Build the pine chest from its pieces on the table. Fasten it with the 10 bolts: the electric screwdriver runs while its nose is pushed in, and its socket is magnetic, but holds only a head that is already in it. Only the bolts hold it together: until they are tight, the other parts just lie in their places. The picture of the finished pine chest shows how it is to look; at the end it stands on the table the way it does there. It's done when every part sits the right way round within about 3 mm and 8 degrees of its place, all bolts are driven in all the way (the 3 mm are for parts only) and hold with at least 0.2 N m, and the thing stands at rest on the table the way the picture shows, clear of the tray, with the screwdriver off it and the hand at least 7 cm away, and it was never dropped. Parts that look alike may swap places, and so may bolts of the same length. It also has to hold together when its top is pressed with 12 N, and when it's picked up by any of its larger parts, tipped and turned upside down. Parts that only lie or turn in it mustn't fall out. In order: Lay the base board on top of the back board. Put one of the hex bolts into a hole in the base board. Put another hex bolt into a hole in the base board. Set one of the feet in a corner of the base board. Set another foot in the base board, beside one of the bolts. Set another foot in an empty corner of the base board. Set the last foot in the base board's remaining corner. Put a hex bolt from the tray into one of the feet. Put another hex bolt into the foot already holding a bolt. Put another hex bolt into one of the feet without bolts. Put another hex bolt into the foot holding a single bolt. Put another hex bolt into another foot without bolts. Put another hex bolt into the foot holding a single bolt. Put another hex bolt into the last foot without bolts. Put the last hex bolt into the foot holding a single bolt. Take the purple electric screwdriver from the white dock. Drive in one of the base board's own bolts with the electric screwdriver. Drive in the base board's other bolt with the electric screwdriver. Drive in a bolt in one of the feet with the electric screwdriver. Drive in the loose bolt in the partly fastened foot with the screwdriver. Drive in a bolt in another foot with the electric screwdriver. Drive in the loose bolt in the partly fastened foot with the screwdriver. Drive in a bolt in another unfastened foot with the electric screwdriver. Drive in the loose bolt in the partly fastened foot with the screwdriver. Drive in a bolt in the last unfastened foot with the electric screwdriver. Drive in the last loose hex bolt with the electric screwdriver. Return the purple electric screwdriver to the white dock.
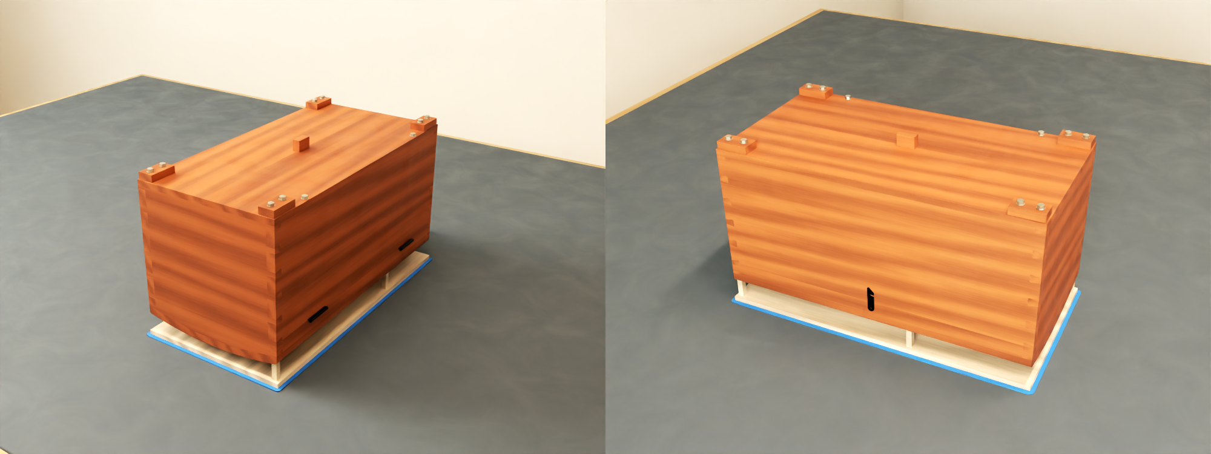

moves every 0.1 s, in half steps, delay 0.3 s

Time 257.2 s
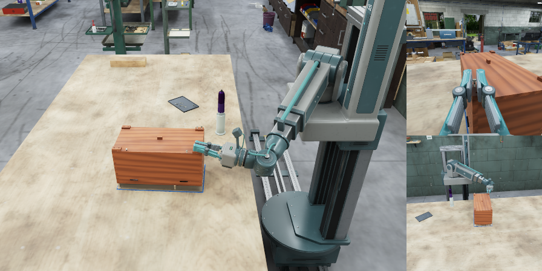C533 R494678503405490528529493595007e562678508

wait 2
R500502500
R500506500
R500508500
hold
R500504500
hold
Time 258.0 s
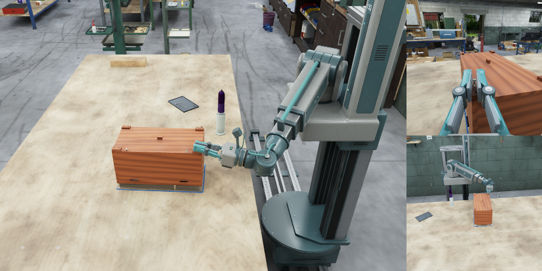C533 R494678503405490528529493595007e562678508

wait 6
R500498500
R500496500
hold
hold
hold
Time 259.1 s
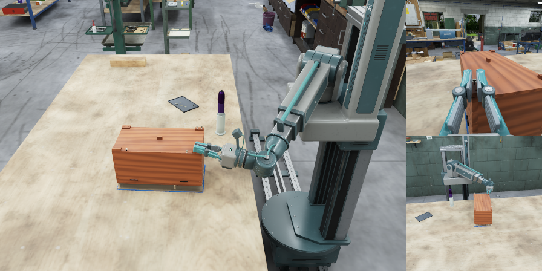C533 R494679503405490528529493595007e562679508

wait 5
R500500500501500498500
R500498500503500495500
hold
hold
hold
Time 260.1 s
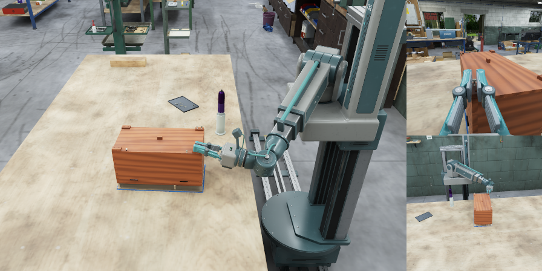C533 R494679503405491528529493595007e562678508

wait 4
R500502500
R500506500
hold
hold
hold
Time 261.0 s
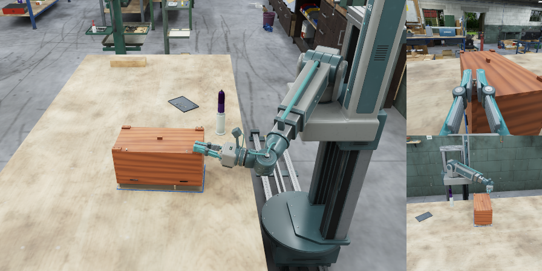C533 R494679503404492528529491595007e562677508

R500502500
hold
hold
hold
hold
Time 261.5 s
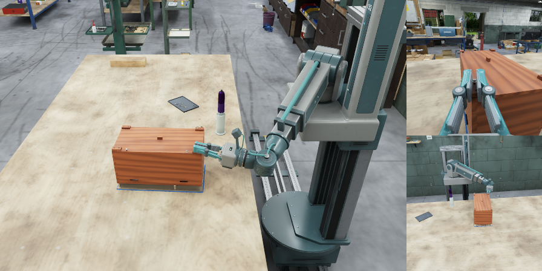C533 R494679503404492528529491595007e562678508

hold
hold
hold
hold
hold
hold
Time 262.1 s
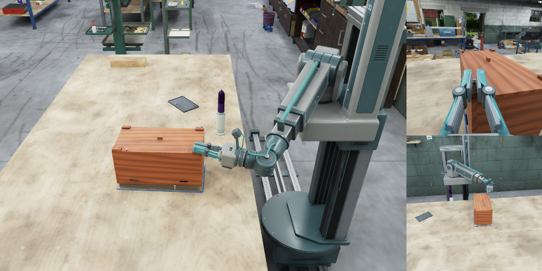C533 R494679503404492528529491595007e562678508

hold
hold
hold
hold
hold
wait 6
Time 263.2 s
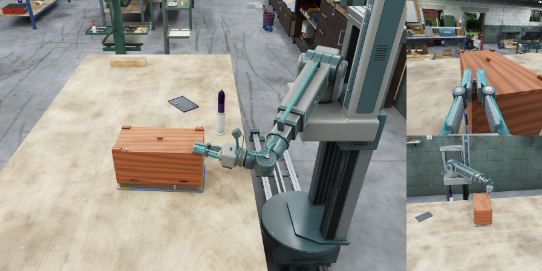C533 R494679503404492528529491595007e562678508

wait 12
R499500498500500500505
hold
hold
R500500500
hold
hold
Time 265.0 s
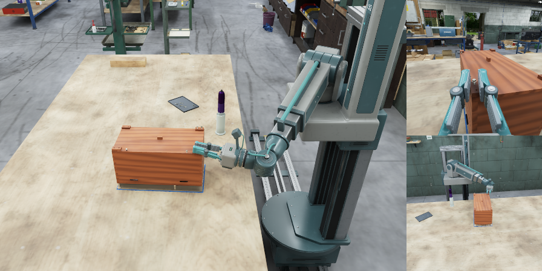C533 R494680503404492528529491595011e562678508

R502496499
R501490502
R499482504
R492474517496504495500
R484470533491512490500
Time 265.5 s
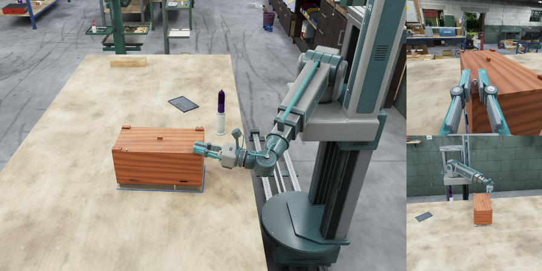C533 R494679503404492528529491595012e562678508

R473470558485520483500
R459476584477530477500
R449480606471536471500
R442484620466540466500
R440486627463542465500
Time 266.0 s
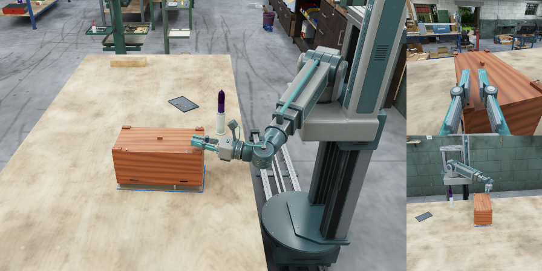C533 R492675507406497533533493594012e560672510

R441486631461542465500
R448490633462540467500
R458496632462538469500
R476510636465536470500
R491524638469534471500
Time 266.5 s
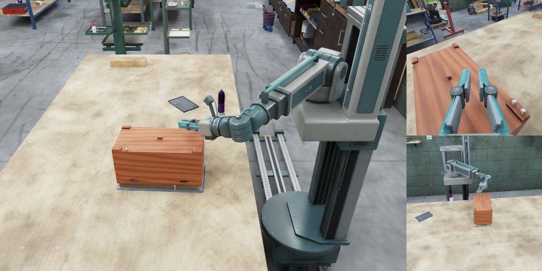C533 R480672532421528554558505581012e546656518

R505536642472532473500
R511544642473530472500
R515544643474530474500
R519542642472530475500
R519538642471532477500
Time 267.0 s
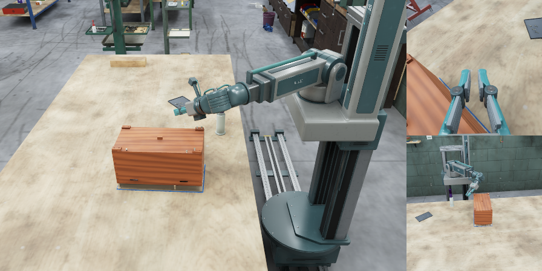C533 R476674556440552561575508566012e532645535

R518538645471532477500
R516538645469534480500
R515538643469534480500
R517540641468534482500
R516544639466534483500
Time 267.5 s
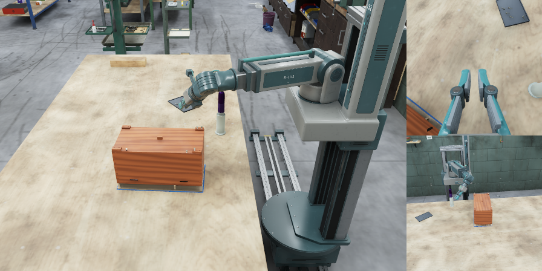C533 R479683587465574558588505547012e525643559

R516546637467534484500
R516546637465534487500
R513546636463534487500
R513544636464534489500
R513542636462534492500
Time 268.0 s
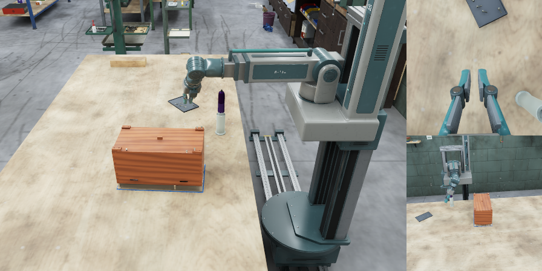C533 R483692615487588545597502525012e517642586

R514540637463534494500
R514540639462534496500
R512542640462532498500
R511544634465530501500
R510546624468526503500
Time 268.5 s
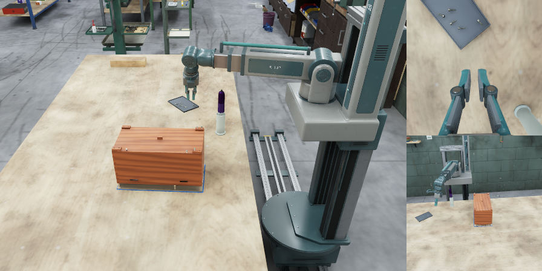C533 R485701641500597523600499502012e511644617

R507548600474520503500
R507548569482514503500
R504542538
R503530518496504501500
R502520506
